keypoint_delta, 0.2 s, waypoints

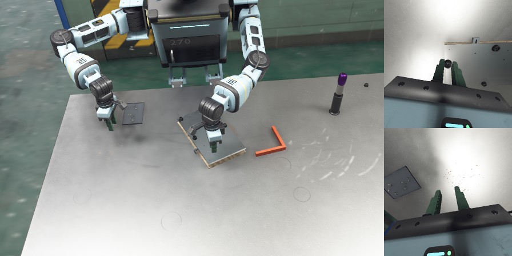R -428 1163 1200, 0 100 0, -16 0 -99, 32. L -5 1181 1059, 0 100 0, -19 0 98, 18. Base. Camera 1287, -5 71 70, 100 8 0

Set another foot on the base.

R500500500500500500500500500 L496519499501500496499500505 B500500500
